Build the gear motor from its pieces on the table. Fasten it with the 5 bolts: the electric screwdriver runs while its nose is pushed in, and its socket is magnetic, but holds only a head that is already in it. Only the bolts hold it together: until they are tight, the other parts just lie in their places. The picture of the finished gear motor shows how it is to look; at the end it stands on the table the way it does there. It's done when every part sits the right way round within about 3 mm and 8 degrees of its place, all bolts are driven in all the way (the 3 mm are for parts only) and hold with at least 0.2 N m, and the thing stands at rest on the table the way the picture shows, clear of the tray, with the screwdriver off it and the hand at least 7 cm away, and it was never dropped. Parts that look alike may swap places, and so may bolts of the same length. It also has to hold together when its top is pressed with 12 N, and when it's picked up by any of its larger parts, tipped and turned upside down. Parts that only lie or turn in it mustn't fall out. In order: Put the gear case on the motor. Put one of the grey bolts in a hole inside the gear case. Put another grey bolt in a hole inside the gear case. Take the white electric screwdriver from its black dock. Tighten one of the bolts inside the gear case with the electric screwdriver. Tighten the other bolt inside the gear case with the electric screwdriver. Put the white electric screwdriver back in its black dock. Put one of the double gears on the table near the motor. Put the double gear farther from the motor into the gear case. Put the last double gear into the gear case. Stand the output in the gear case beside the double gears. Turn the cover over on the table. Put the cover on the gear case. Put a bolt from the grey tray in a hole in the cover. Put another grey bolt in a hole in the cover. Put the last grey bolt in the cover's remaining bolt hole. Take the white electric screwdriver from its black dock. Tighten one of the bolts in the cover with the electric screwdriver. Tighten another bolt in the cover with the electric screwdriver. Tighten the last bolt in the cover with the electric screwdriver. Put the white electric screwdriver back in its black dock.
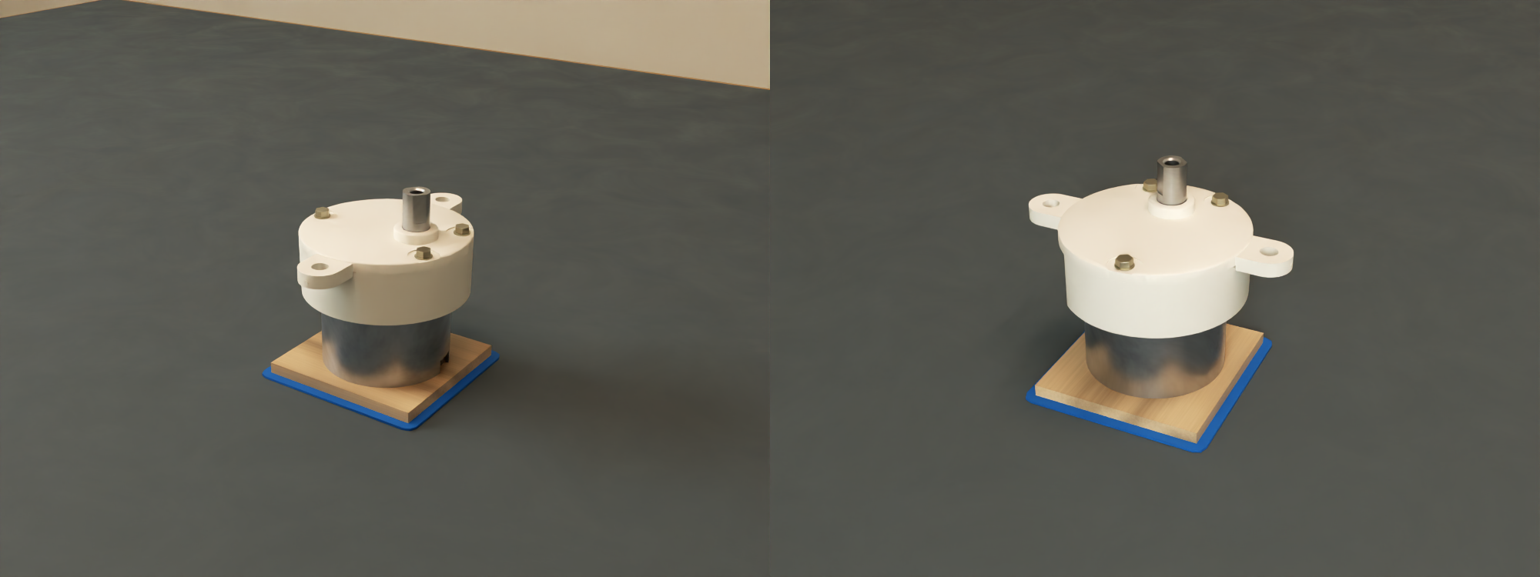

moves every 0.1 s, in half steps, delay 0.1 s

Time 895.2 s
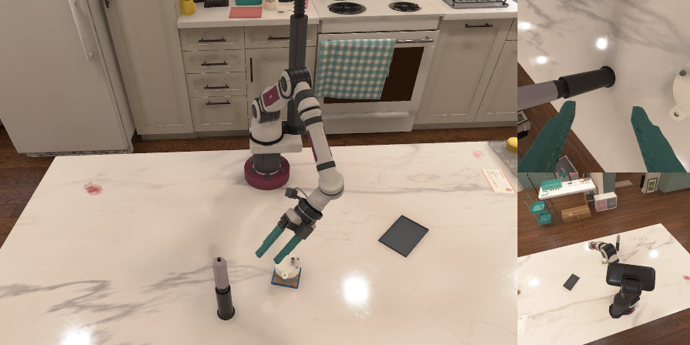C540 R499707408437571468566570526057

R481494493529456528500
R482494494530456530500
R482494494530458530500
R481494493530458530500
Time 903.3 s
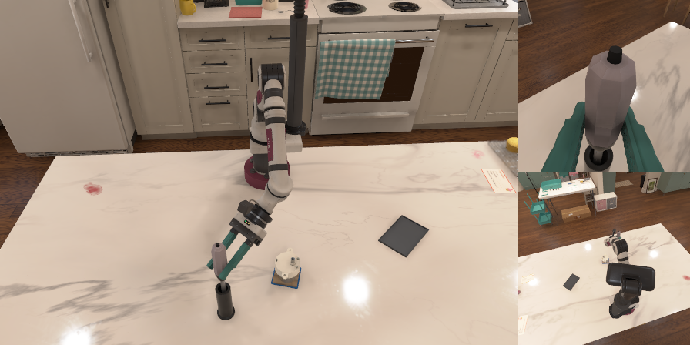C540 R469692389439551440430500572033

R499428498
R500450497
R502474499
hold
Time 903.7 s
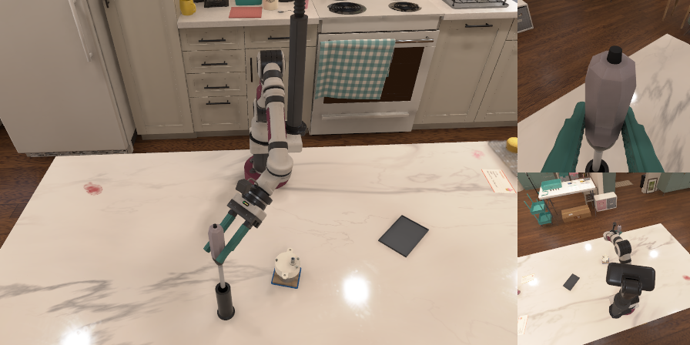C540 R468678389438551440430500572033

R500498500
hold
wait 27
R503498503500502500500
R512496511500506500500
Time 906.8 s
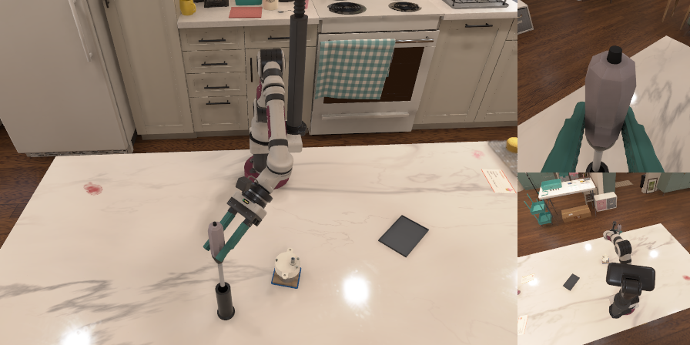C540 R468677389438551440430500572032

R525494524500510500500
R543492542500516500500
R559492555500522500500
R568496563501526502500
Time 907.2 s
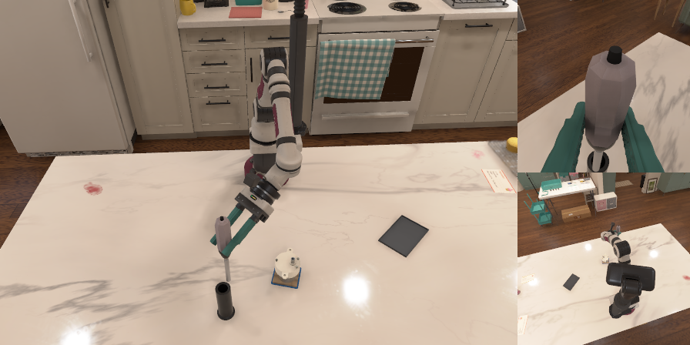C540 R473676393435551444435501576032

R571500566503526500500
R575504568502526499500
R575508568502526499500
R571516563502524499500
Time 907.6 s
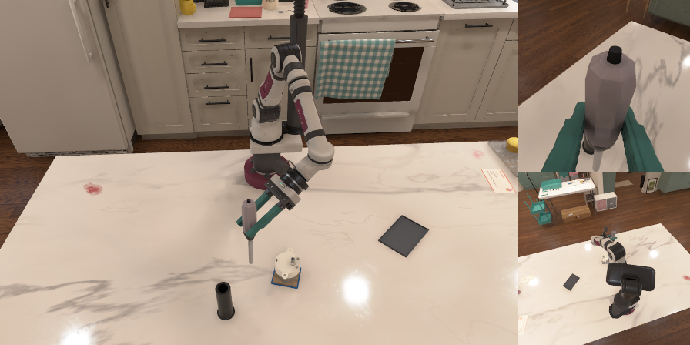C540 R488675407426551456449500586032

R562524555503520500500
R549530543501516502500
R533530530500510500500
R516526516502506499500
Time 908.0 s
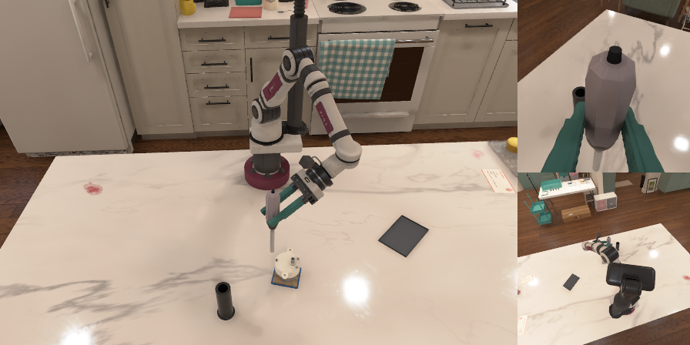C540 R500680418420551467461499592032

R507518505502502499500
hold
R500502500
hold
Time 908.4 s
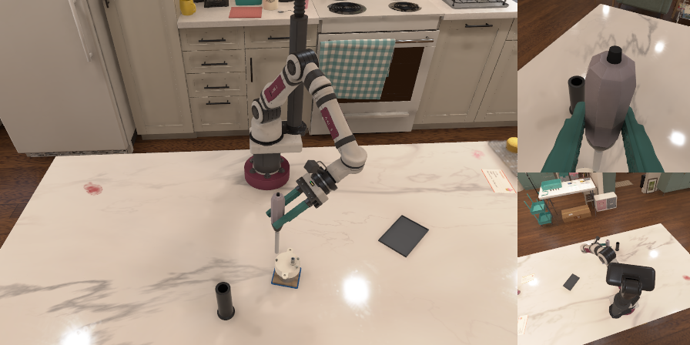C540 R503684420420551469464499593032

hold
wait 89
R502504499
R502514499
R503524497
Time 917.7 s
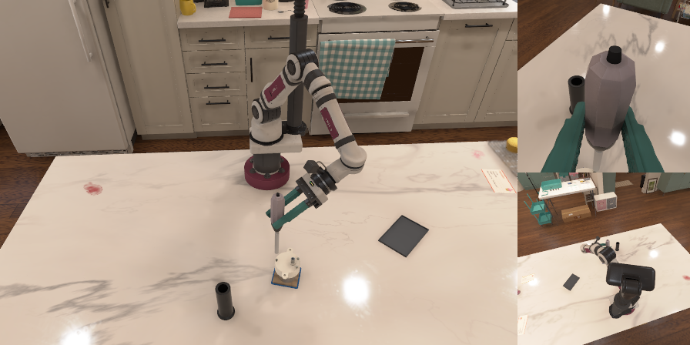C540 R502684420420551469464499593032

R503528497
R502522499
hold
R500502500
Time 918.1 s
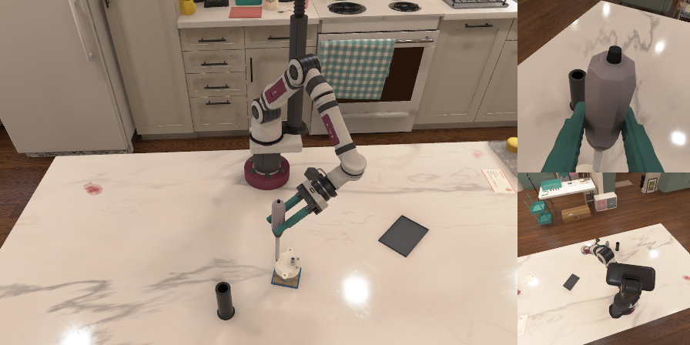C540 R503689419420551469464499593032

hold
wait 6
R500498503
hold
hold
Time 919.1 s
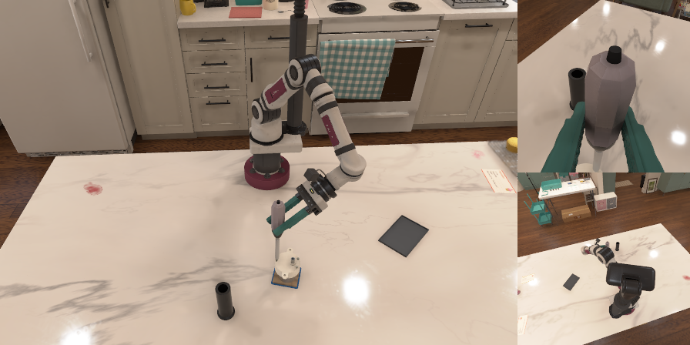C540 R503690420420551469464499593032

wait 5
R500500500
hold
R501502502
R501504502
R501506502
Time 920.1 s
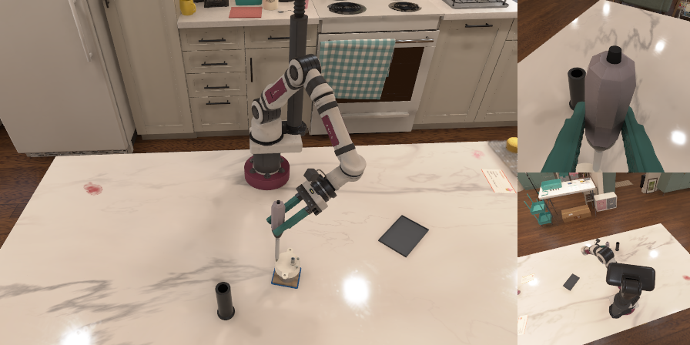C540 R503690420420551469464499593032

R501506502
R500504503
R498504501
R500506500
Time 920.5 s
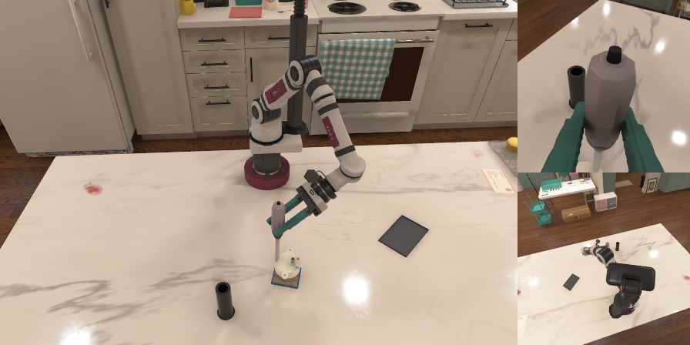C540 R503691420420551469464500593032

R500508500
hold
R498506501
R500506503
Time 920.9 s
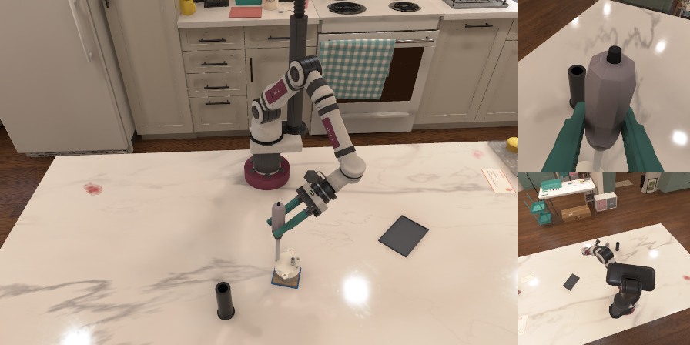C540 R503692420420551469464500593032

R498508504
R497508503
R497506503
R501506502
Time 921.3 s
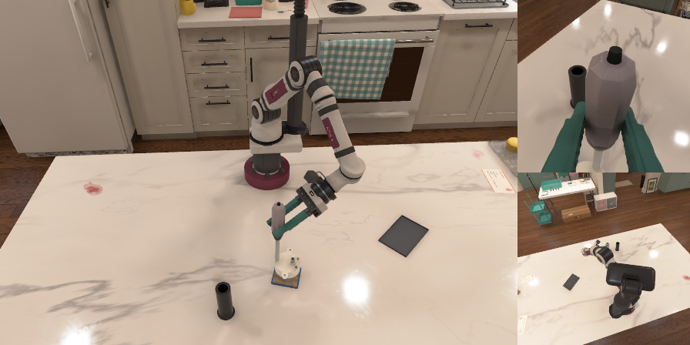C540 R503692420420551468463500593032

R501506502
R498506504
R498506501
R500506500
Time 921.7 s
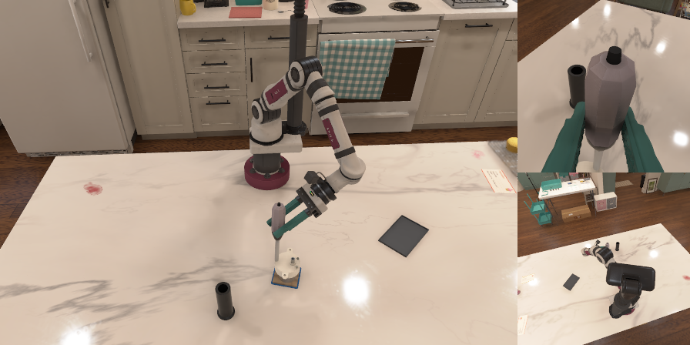C540 R503692420420551468463500593032

R500508500
hold
R498508501
hold
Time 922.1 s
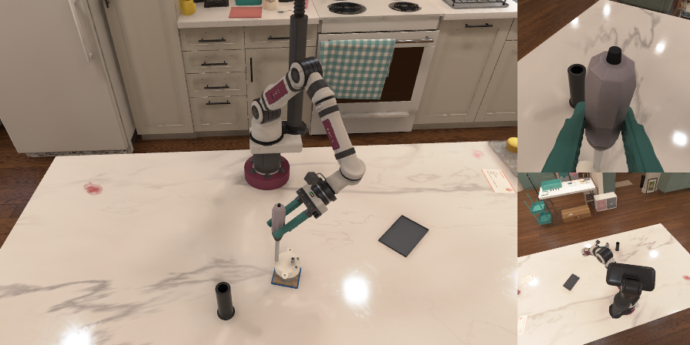C540 R503693420420551469464500593032

hold
R500506503
hold
hold
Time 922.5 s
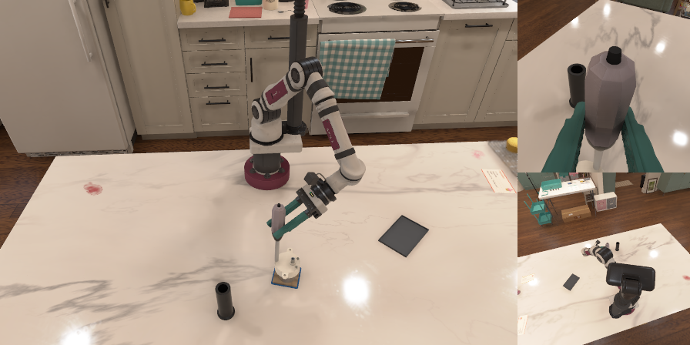C540 R503693420420551469464500593032

R498508501
hold
hold
hold
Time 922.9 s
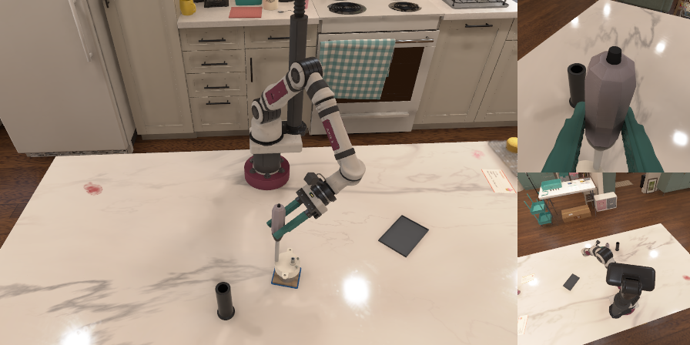C540 R503693420420551469464500593032

R498508501
hold
hold
hold
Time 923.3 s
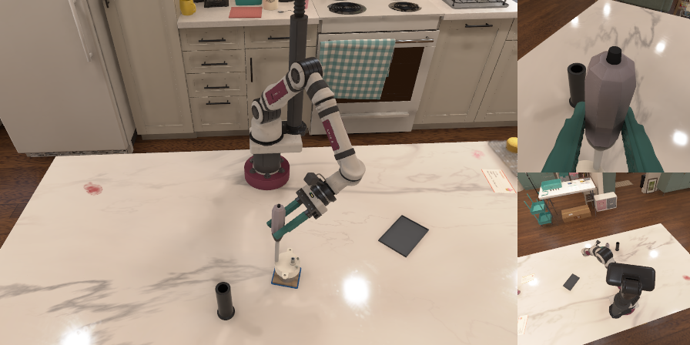C540 R503694420420551469464500593032

hold
hold
hold
hold
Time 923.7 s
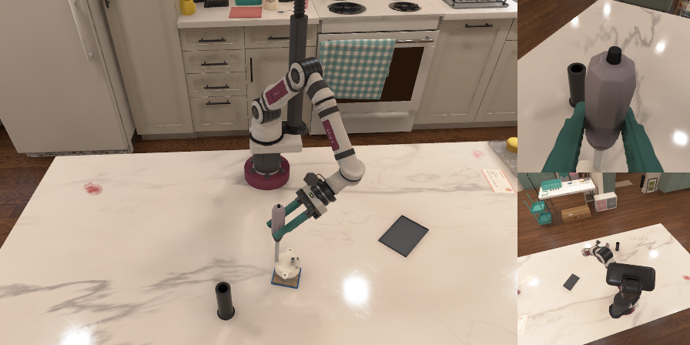C540 R503694420420551469464500593032

hold
hold
hold
hold
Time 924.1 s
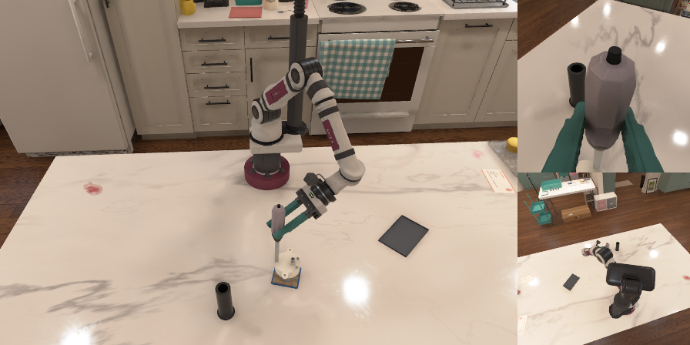C540 R503694420420551469464500593032

hold
hold
hold
hold
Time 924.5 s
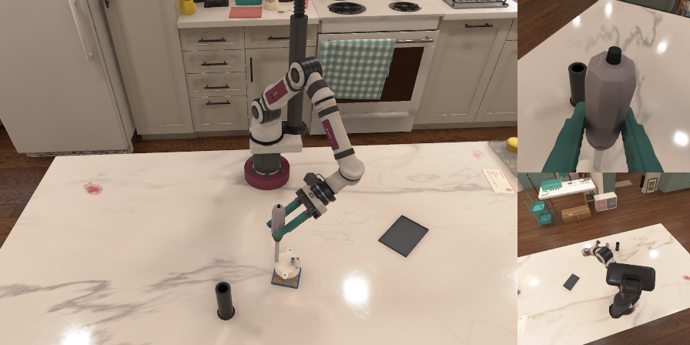C540 R503694420420551468463500593032

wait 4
R498504501
R500500503503498500500
R501498502503494500500
R500498500503488500500
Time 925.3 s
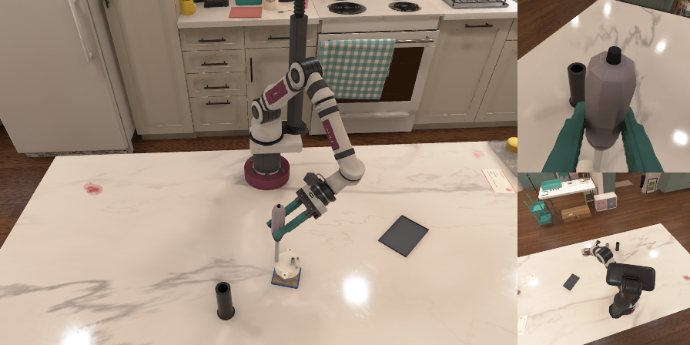C540 R503693420420551468463500593032

R500498500503490500500
hold
R500482503
R500456503
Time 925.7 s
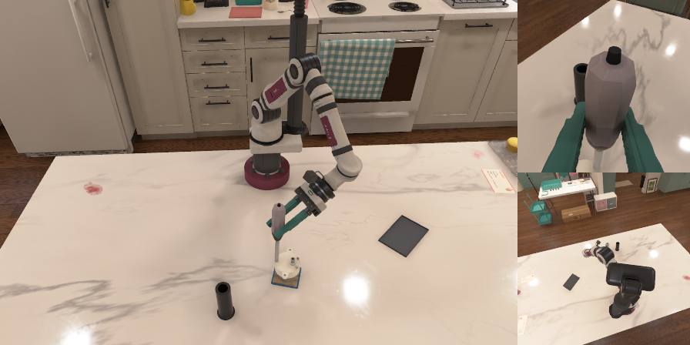C540 R503693420422551463458500591032

R510444502503504500500
R523456502500510500500
R535476502498512501500
R545490501498508501500
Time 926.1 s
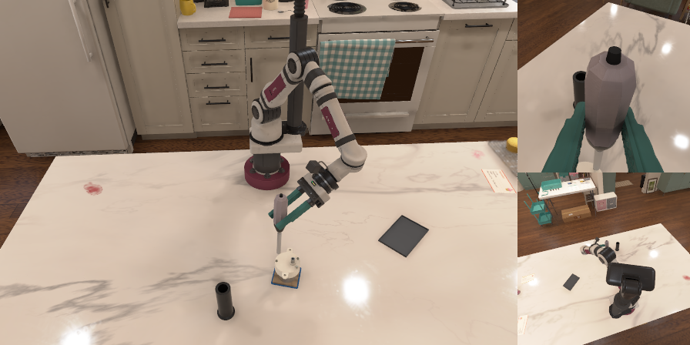C540 R505684420421552467460499592032

R552498500
R555500501
R540500501
R518500500
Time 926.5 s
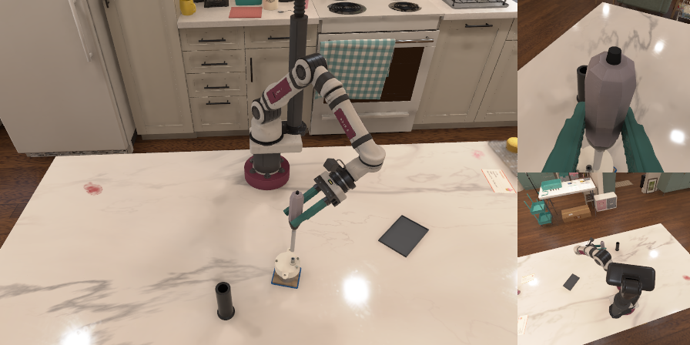C540 R515683421420551469464499593032

hold
hold
hold
hold
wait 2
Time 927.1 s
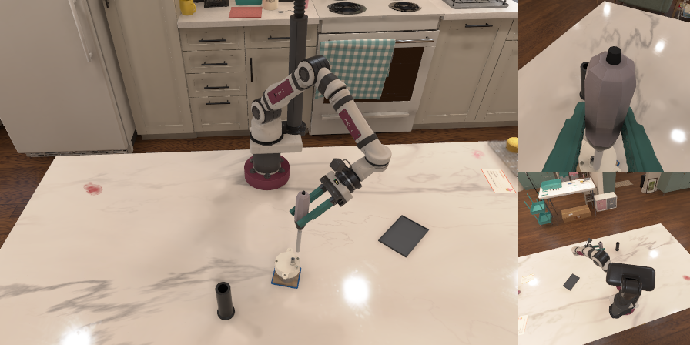C540 R518683421420551469464499593032

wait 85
R502500499
R502510499
R504522499
R504528499
R504526499
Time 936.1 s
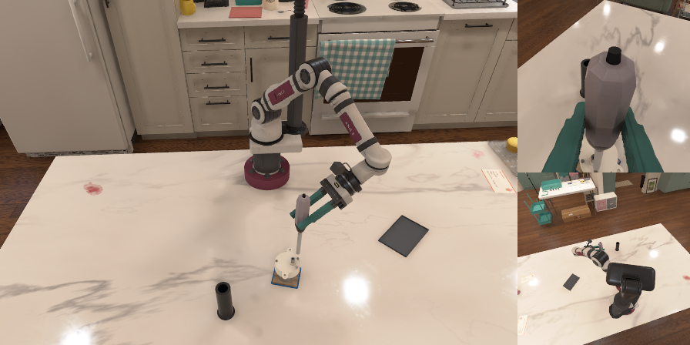C540 R518687420420551469464499593032

hold
hold
hold
R500500500
hold
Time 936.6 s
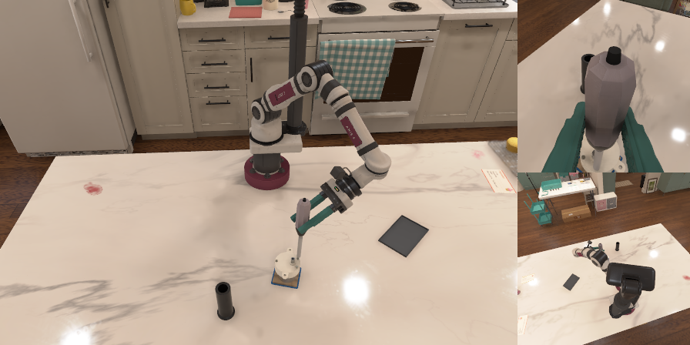C540 R518689420420551469464499593032

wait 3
R500498503
hold
hold
R501498502
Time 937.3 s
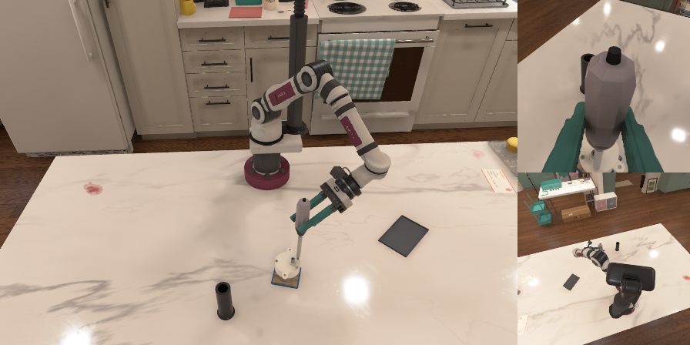C540 R518689421420551469464499593032

hold
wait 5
R499500498
R499502498
R499504498
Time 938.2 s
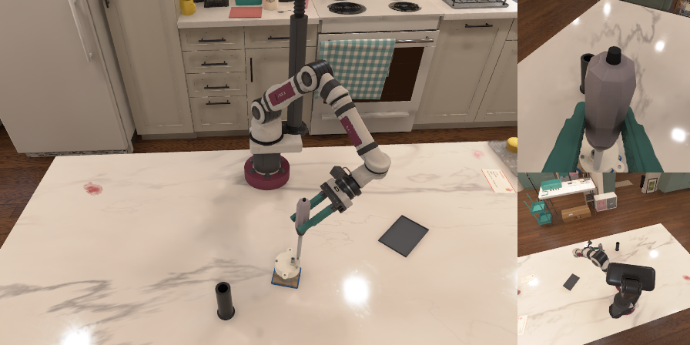C540 R518689421420551469464499593032

R500506500
R501506502
R503506500
R500506500
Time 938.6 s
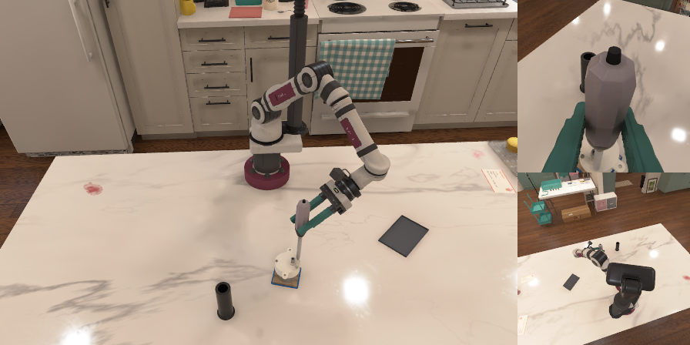C540 R518691421420551469464499593032

R500506500
R500506500
R500508500
hold
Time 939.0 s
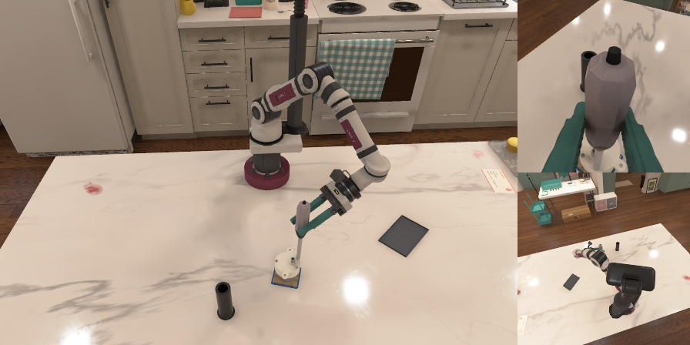C540 R518692421420551469464499593032

R501506504
hold
R500504500
hold
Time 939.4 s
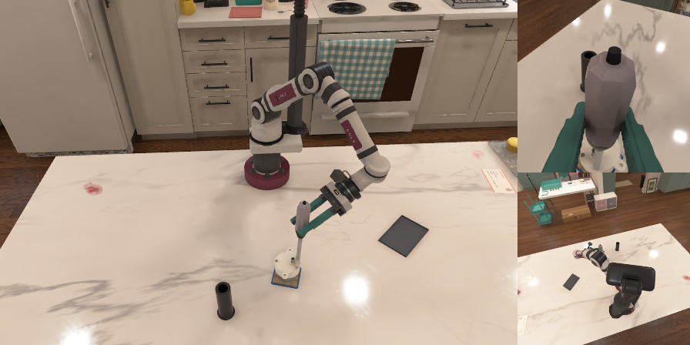C540 R518692421419550468463500593032

R501506502
hold
R500506503
R498506501
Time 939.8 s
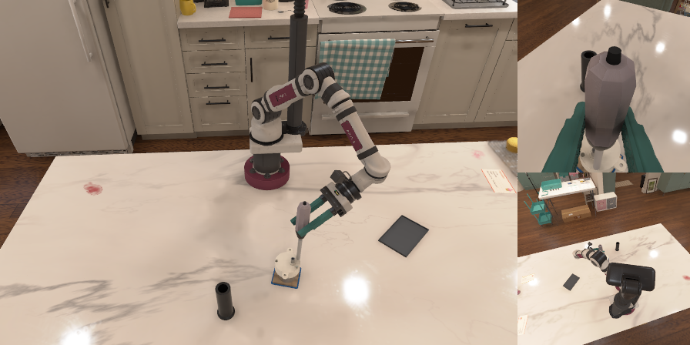C540 R519692421419550469463499593032

R500506500
R500506500
R498508501
hold
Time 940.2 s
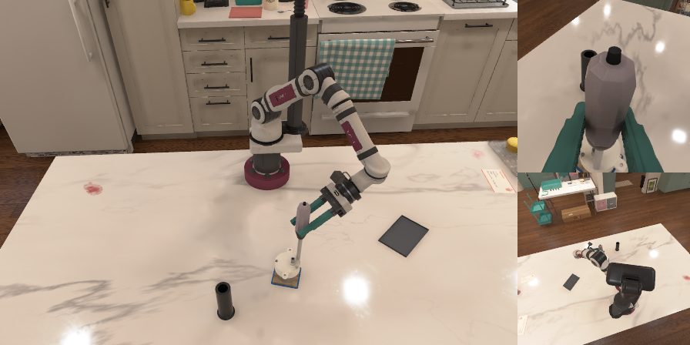C540 R518693421419550469463499593032

hold
hold
hold
hold
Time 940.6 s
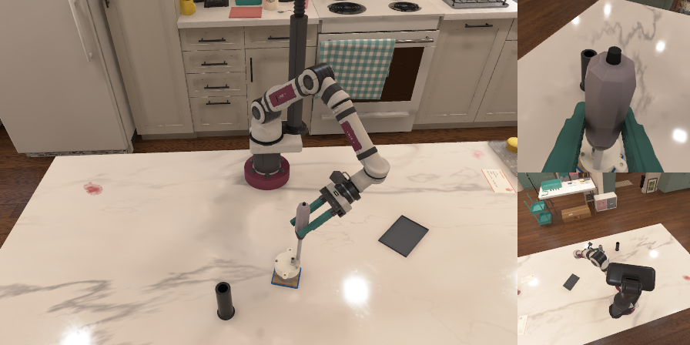C540 R518693421420551469464500593032

hold
R498506501
hold
R498508501
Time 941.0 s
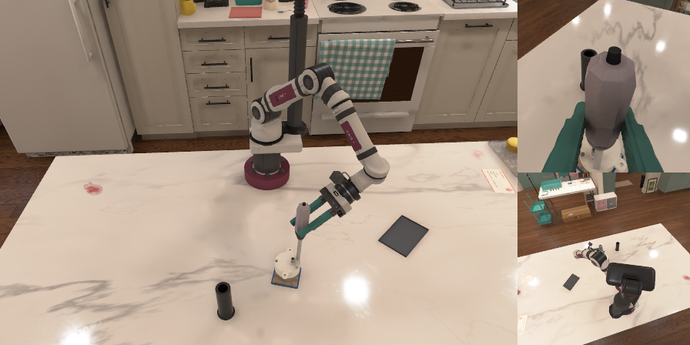C540 R518693421420551469463500593032

hold
hold
R500506500
hold
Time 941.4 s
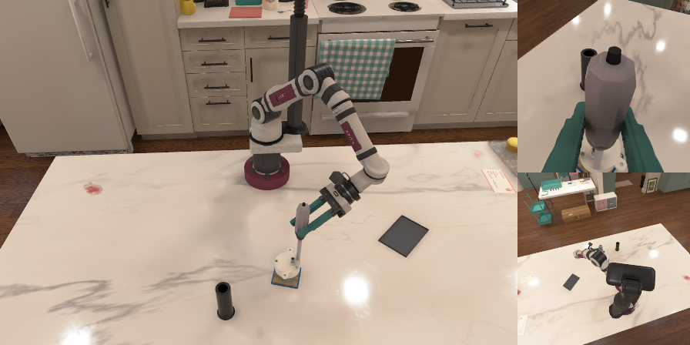C540 R518694421420551469464500593032

R500506500
hold
hold
hold
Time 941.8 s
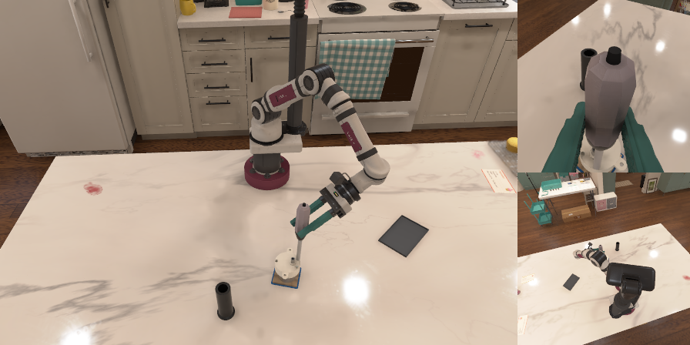C540 R518694421420551469464499593032

hold
hold
hold
hold
